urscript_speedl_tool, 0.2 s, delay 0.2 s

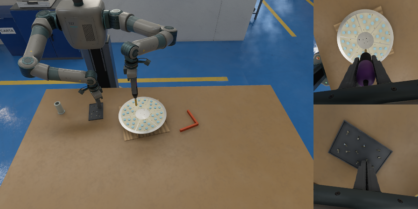R -401 1094 982, 0 100 0, -55 0 84, 2. L -130 840 884, 1 100 -1, 4 -1 -100, 35. Base. Camera 1109, 0 74 67, 100 0 0

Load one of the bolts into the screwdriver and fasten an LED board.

speedl(in_tool([0.000, 0.000, -0.020, 0.00, 0.00, 0.00]), a=5) # right
rq_move(248) # right
speedl(in_tool([0.000, 0.000, 0.000, 0.00, 0.00, 0.00]), a=5) # left
rq_move(255) # left
set_base([0.000, 0.000, 0.00])
